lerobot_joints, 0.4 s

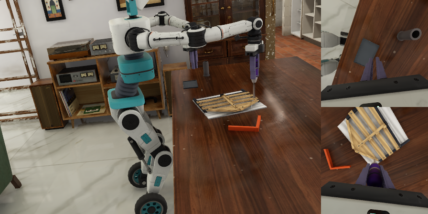R joints 90 41 -87 51 -92 93 -123, 594 -398 165, -1 0 -100, 73 68 -1, 35. L joints 94 35 -101 104 -89 80 -2, 442 138 115, 0 0 -100, 94 34 0, 12. Torso joints 343. Base. Camera -128 -1794 663, 14 92 -37, 97 -20 -13
{"right_j1.pos": 90.2, "right_j2.pos": 41.2, "right_j3.pos": -86.5, "right_j4.pos": 51.5, "right_j5.pos": -92.0, "right_j6.pos": 93.3, "right_j7.pos": -122.9, "right_grip.pos": 28, "left_j1.pos": 94.2, "left_j2.pos": 35.5, "left_j3.pos": -101.4, "left_j4.pos": 104.0, "left_j5.pos": -88.8, "left_j6.pos": 80.4, "left_j7.pos": -1.7, "left_grip.pos": 9, "t1.pos": 343.4, "forward.pos": 0.0, "left.pos": 0.0, "turn_left.pos": 0.0}

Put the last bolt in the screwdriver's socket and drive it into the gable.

{"right_j1.pos": 89.8, "right_j2.pos": 41.5, "right_j3.pos": -86.5, "right_j4.pos": 52.0, "right_j5.pos": -92.0, "right_j6.pos": 92.9, "right_j7.pos": -122.6, "right_grip.pos": 0, "left_j1.pos": 94.2, "left_j2.pos": 35.5, "left_j3.pos": -101.4, "left_j4.pos": 104.1, "left_j5.pos": -88.9, "left_j6.pos": 80.4, "left_j7.pos": -1.7, "left_grip.pos": 9, "t1.pos": 343.6, "forward.pos": 0.0, "left.pos": 0.0, "turn_left.pos": 0.0}
